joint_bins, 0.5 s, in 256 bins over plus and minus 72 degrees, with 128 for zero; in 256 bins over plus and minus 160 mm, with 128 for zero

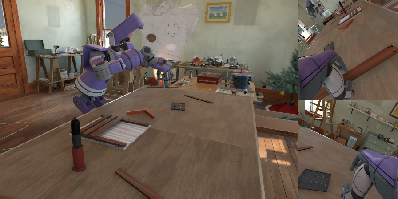R joints 112 51 -63 114 -123 78 -116, 583 -142 963, 12 21 -97, 99 -2 12, 22, tips 16 21 107, 16 73 108, 6 43 74, -10 40 66. L joints 54 73 -23 114 100 -67 -46, 428 265 810, 0 0 -100, -32 95 0, 11, tips 17 -28 107, 18 -64 108, 6 -45 63, -10 -43 56. Torso joints 310. Base. Camera 1010 -1386 1237, -38 88 -29, 91 40 2

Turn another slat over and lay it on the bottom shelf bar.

119 131 138 121 148 110 130 60 128 128 128 128 128 128 128 128 128 128 128 128 147 118 129 126 133 119 164 0 129 127 127 128 128 128 128 128 128 128 128 128 128 128 128 128
